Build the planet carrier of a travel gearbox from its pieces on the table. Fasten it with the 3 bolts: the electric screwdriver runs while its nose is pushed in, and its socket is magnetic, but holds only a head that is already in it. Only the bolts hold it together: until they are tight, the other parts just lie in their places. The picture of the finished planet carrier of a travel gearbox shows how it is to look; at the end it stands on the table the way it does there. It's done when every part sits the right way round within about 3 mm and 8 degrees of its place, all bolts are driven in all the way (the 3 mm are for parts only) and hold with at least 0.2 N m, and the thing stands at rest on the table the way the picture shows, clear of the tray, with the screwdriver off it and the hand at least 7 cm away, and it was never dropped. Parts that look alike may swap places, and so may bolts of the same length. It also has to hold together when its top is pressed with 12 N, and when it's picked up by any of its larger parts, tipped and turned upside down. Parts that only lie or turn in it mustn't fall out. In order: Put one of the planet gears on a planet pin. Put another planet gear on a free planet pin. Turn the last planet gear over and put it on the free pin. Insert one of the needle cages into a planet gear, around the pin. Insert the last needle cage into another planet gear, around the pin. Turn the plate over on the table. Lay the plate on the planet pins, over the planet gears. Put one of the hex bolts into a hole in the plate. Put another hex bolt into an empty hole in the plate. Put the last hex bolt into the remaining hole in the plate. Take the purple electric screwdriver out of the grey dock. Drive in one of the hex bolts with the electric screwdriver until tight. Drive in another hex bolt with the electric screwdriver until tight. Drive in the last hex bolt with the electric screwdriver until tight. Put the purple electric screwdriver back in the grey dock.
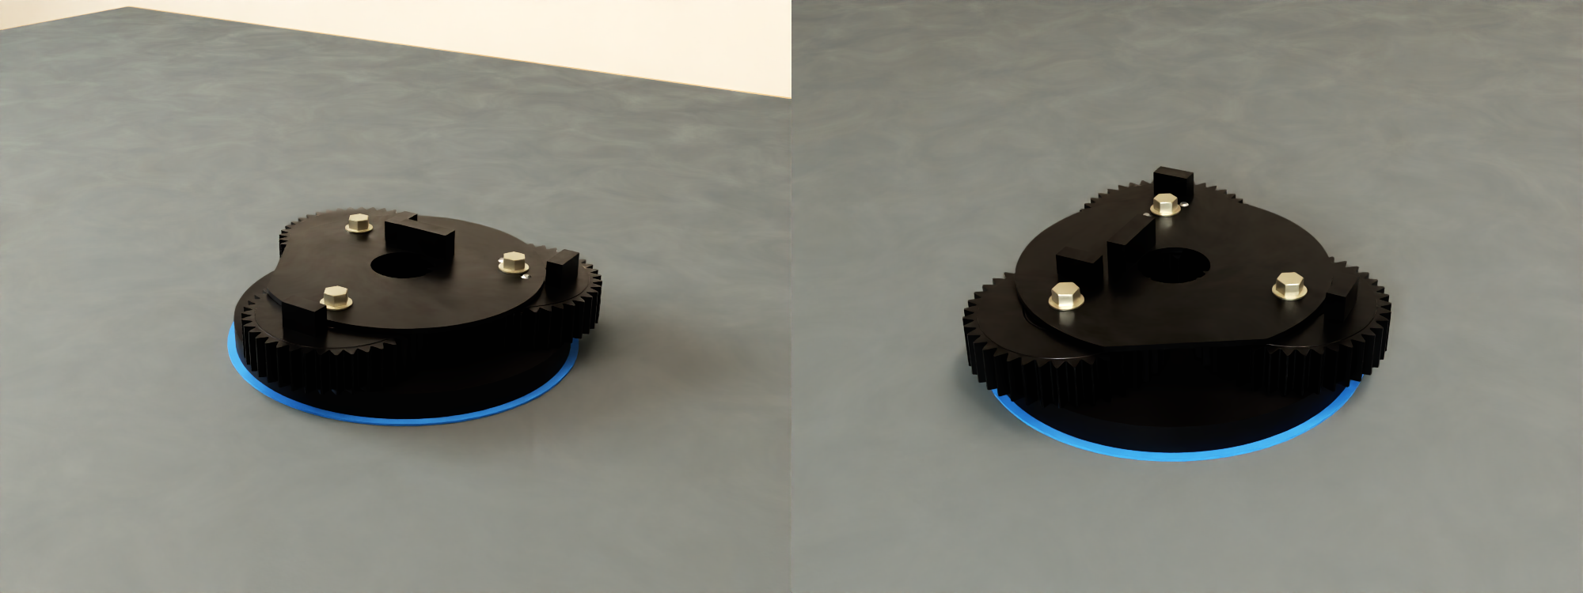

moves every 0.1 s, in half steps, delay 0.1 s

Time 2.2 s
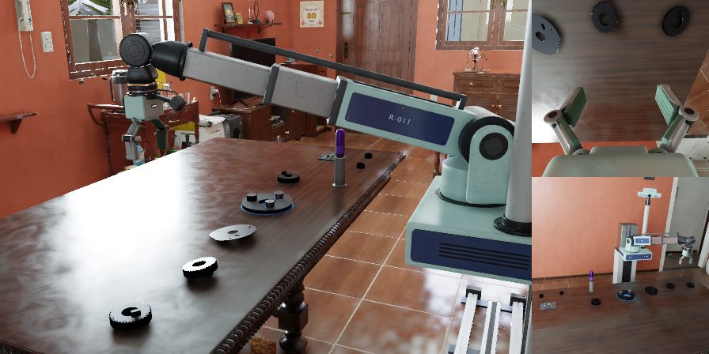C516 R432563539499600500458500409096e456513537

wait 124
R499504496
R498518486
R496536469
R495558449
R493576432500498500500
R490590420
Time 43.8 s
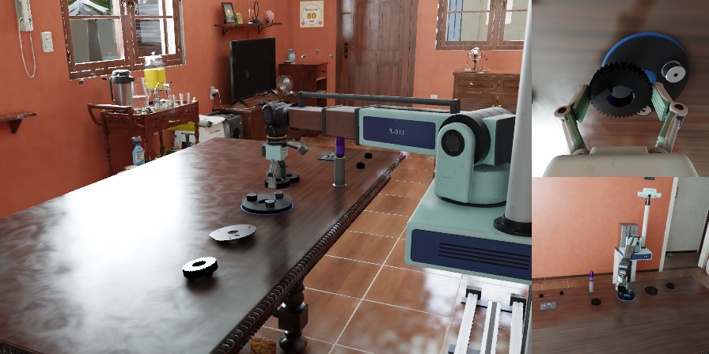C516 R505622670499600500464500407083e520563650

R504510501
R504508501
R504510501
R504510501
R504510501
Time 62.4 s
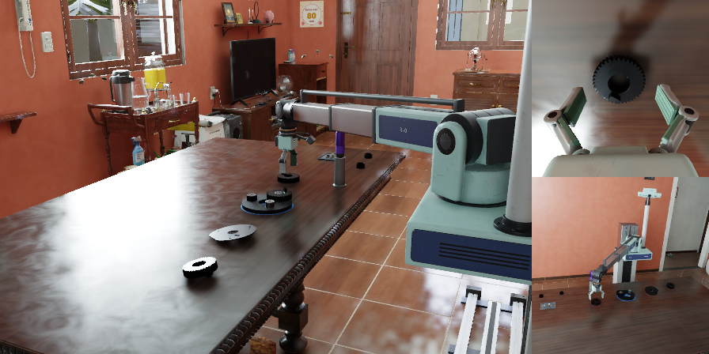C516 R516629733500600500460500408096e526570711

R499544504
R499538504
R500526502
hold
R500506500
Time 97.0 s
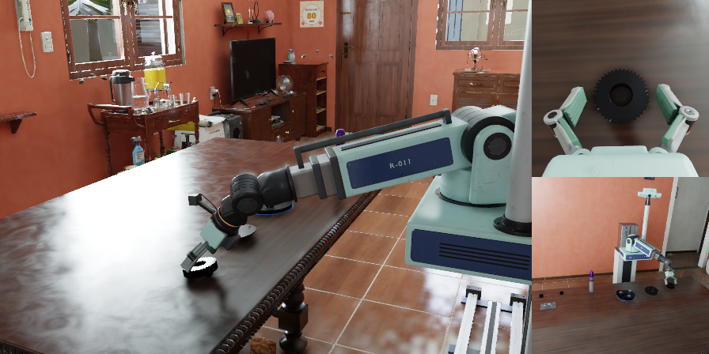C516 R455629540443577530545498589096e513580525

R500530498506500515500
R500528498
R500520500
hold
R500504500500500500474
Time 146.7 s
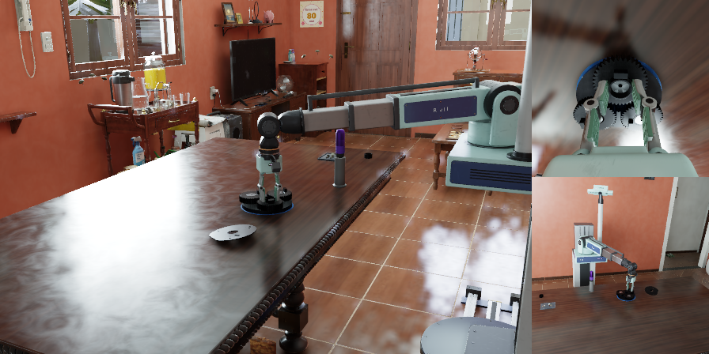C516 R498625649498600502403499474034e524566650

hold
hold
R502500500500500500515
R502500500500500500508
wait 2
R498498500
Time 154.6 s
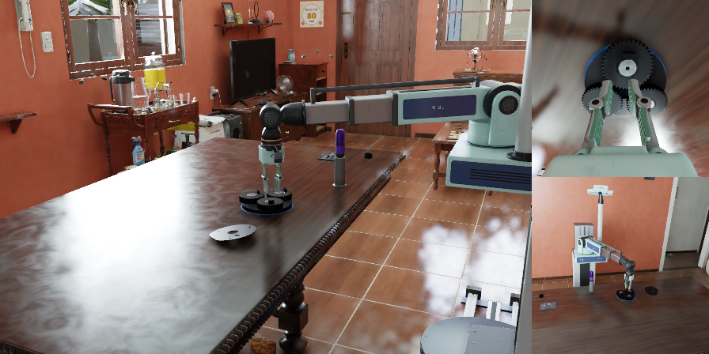C516 R503618660498600501403499477024e528560660

R545498635500514498500
R549502637500514498500
R553506638502514498500
R557506637502514500500
R559504635502514500500
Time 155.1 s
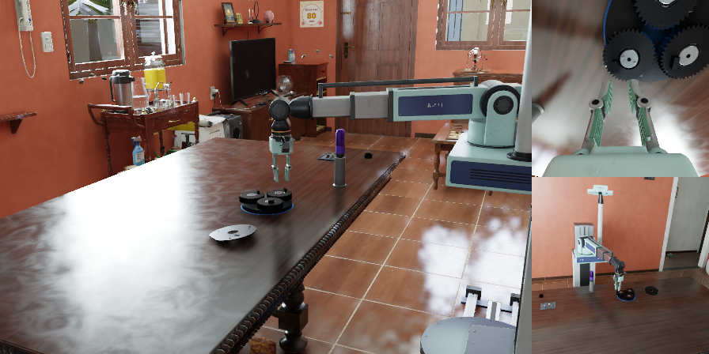C516 R511618684499600501401499485024e536560682

R559502637502514500500
R561500639500514500504
R559500639500514500500
R561500639500514500503
R563502637502514500500
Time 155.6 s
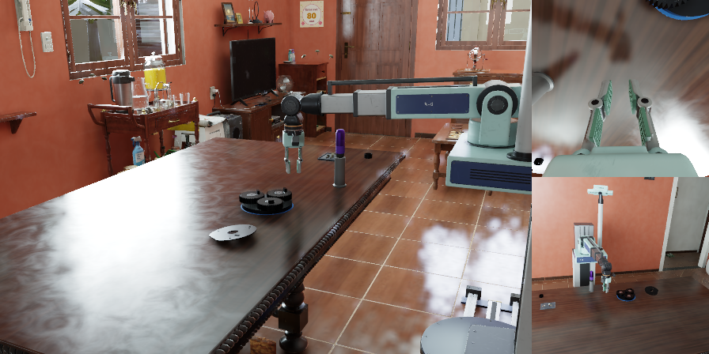C516 R522619710499600501400499494027e546560704

R569502636502514498500
R573504633502516498500
R576504631502516498503
R580504627500516500500
R583504624500514500506
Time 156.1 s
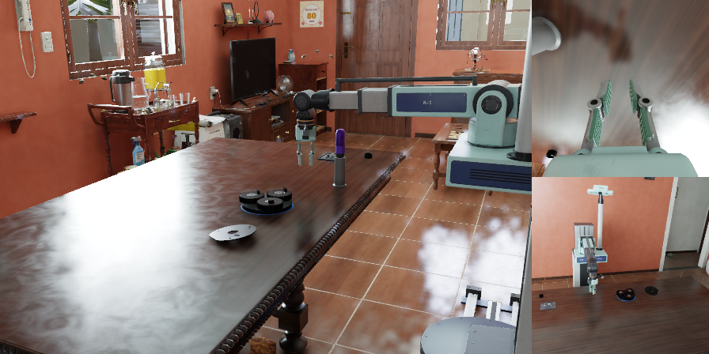C516 R535619736499600501400499504029e557561725

R587506622500514500500
R589506621502514500503
R591504623502514500500
R591502621502514498504
R596502617500514498500
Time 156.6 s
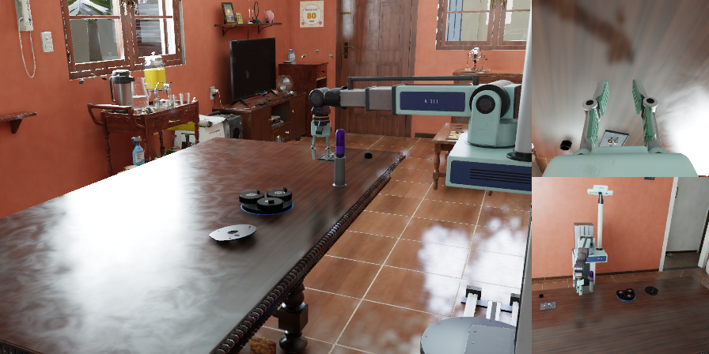C516 R551620759499600501401499514039e572562745

R598504612500514498504
R601504608500514500500
R603502606502514500504
R603500604502514500500
R605498605502514498504
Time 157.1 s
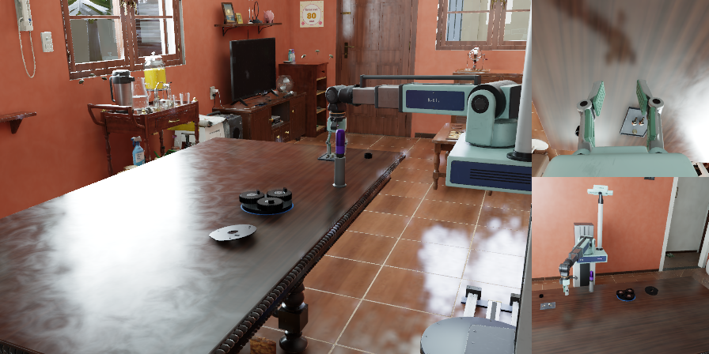C516 R572621782499600501403499524047e587562763

R605498607500516498500
R605498607500514498503
R603502606500514500500
R603506604500514500503
R600516598500514500500
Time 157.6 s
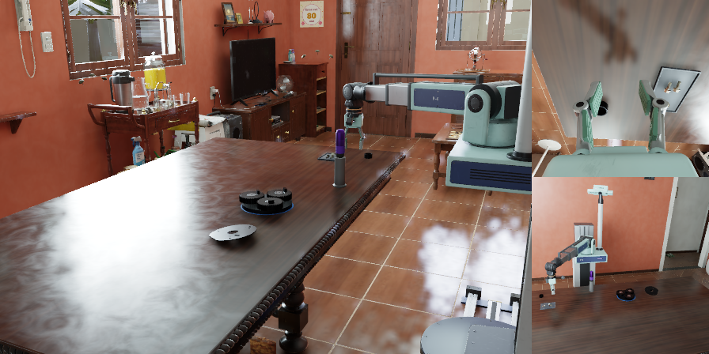C516 R590620800500600501405499532057e603562781

R592524587502512498500
R570532564
R547534538502506498500
R526528519
R511516508500502500504
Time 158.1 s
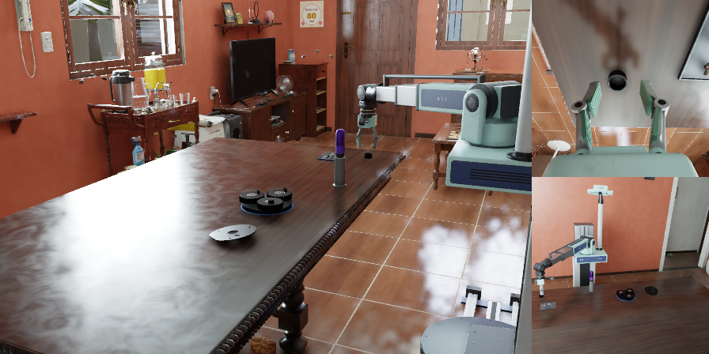C516 R604625814500600502407499538057e614567791

hold
hold
hold
R500500500500500500497
hold
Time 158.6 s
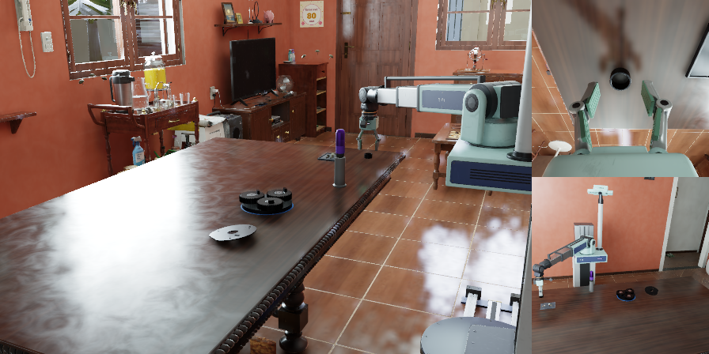C516 R605627815500600502408499538061e614567792

hold
hold
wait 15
R500500500500500500491
R500510500
R502522500500500500490
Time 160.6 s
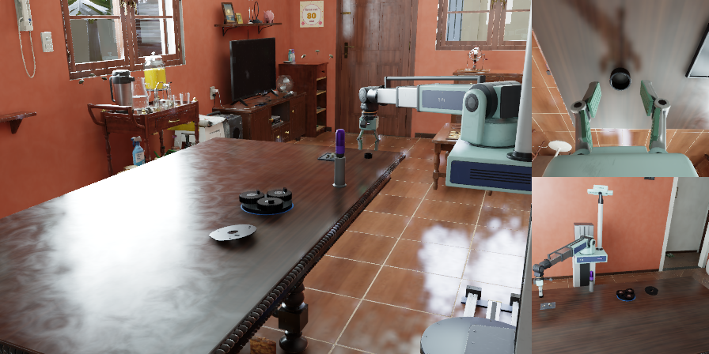C516 R605627815500600502408499538047e614567792

R502530500
R502534500
R500526500
R500516500
hold
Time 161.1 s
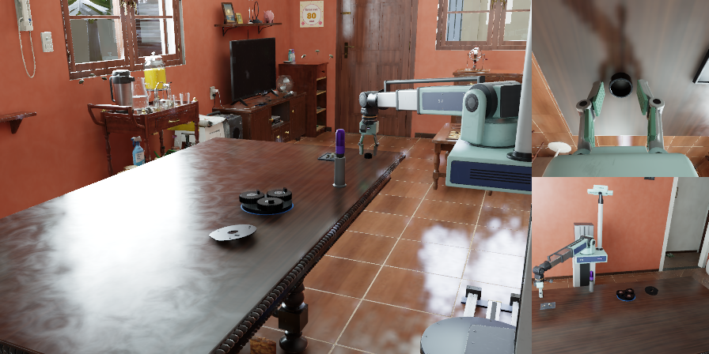C516 R606632815500600501408499538048e614572792

R500502500500500500476
hold
hold
hold
hold
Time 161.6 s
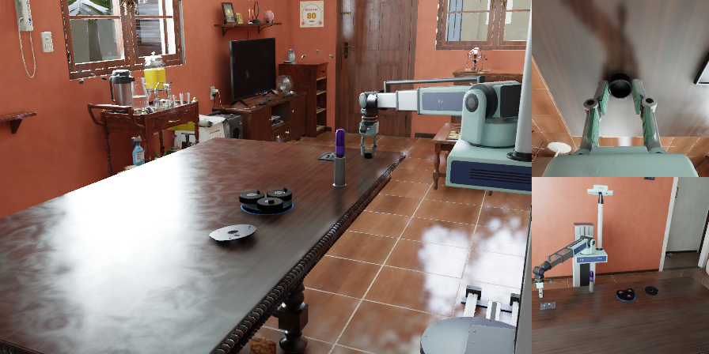C516 R606632815500600502408499538034e614572792

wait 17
R500498500
R500480500
R498460502
R496434499
R495420495
R491412489
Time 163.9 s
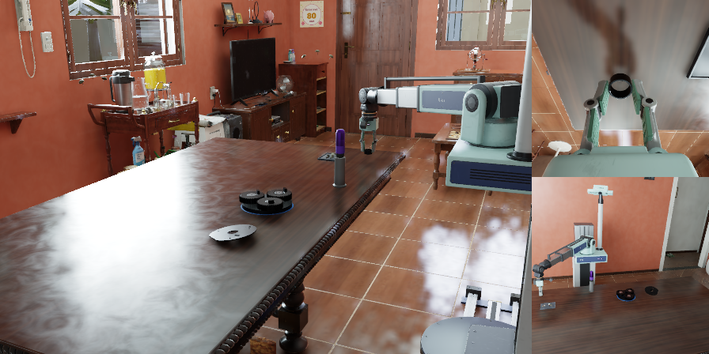C516 R605624815500600502408499538034e614565792

R486408482500502500500
R476406467500504500500
R466408451500506500500
R454422432500508500500
R443442414502508500500
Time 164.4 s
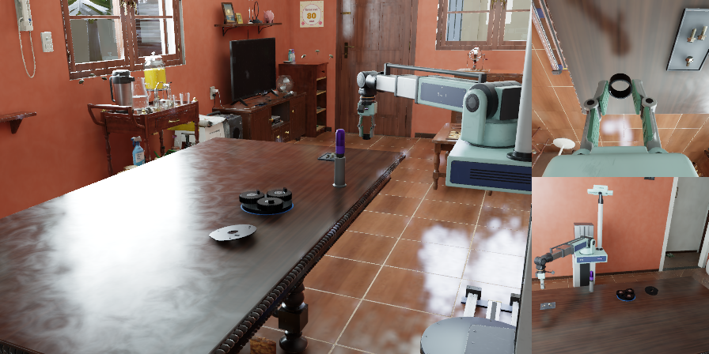C516 R600607808500600502409499541034e610551785

R432464400502510500500
R424480389502510502500
R419488382500512502500
R417492378500512502500
R415496376500512502500
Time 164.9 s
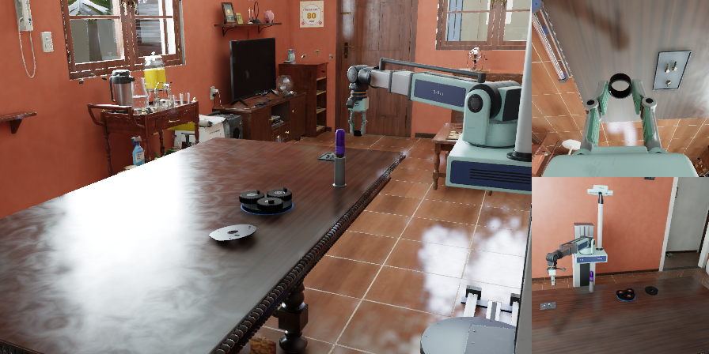C516 R585602785500600503412498548034e600546766

R414498374500512502500
R416498374500512502500
R419496377500512502500
R421498377502512502500
R421500377502512502500
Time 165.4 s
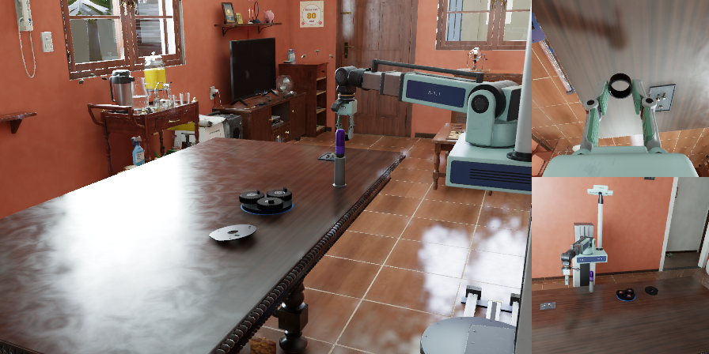C516 R571601764499600504416497554034e588546744

R419500378502512502500
R415498380500512502500
R413498380500512502500
R411498377500512502500
R411498377500512500500
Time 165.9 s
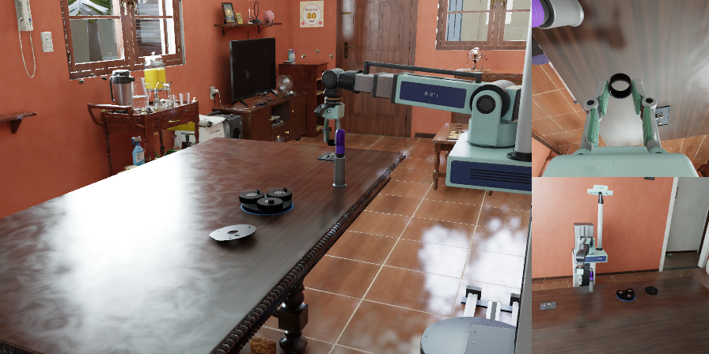C516 R554601741499600505421496561034e575546724

R413500378500512500500
R417502378500512502500
R421504379502512502500
R423504379502512502500
R421504379502512502500
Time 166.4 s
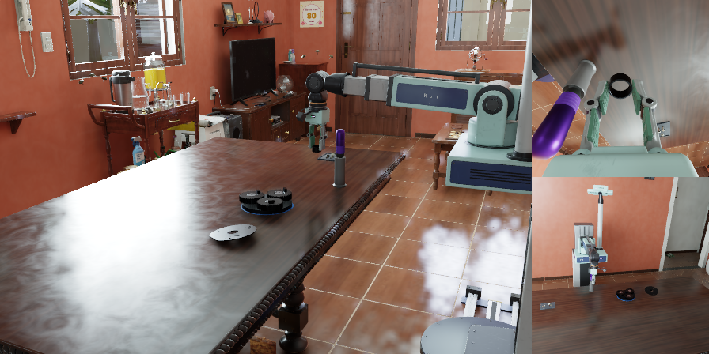C516 R537602715498600507426494567034e562546705

R419506378500512502500
R417506378500512502500
R417504380500512500500
R417500380500512500500
R417502382500512500500
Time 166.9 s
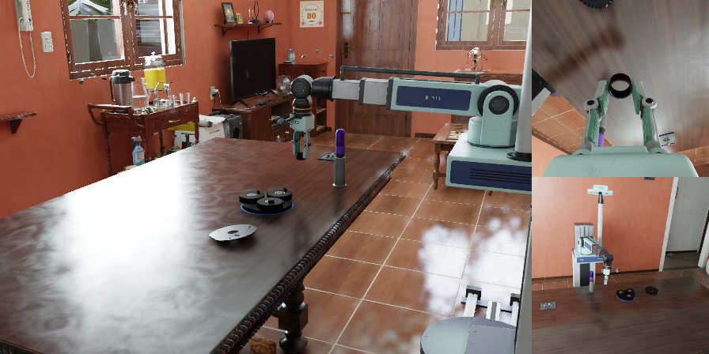C516 R523603695498600508431493572034e548547685

R418510384500512502500
R421526391500512502500
R430542402500510502500
R446564420500508500500
R461578440
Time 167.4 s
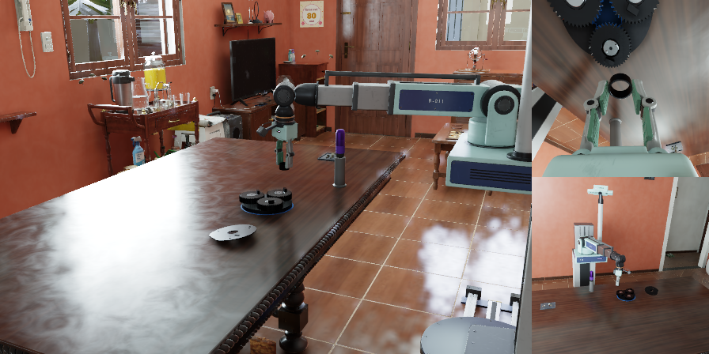C516 R508609673499600509437492577034e535551669

R478578465
R488566480
R495544491
hold
hold
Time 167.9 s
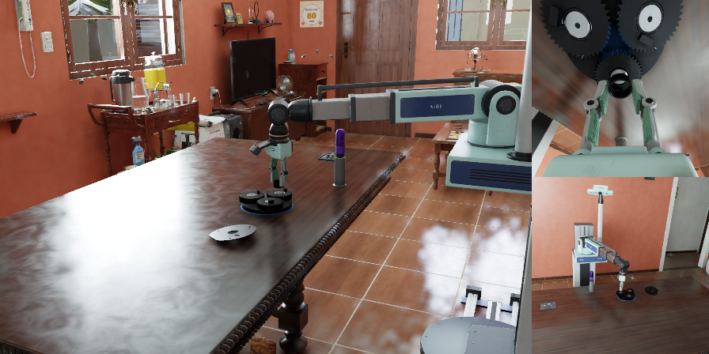C516 R506619670499600509438492578034e532561665

R500502500
hold
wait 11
R500502500504500503500
R500504498508502503500
R500508498512502504500
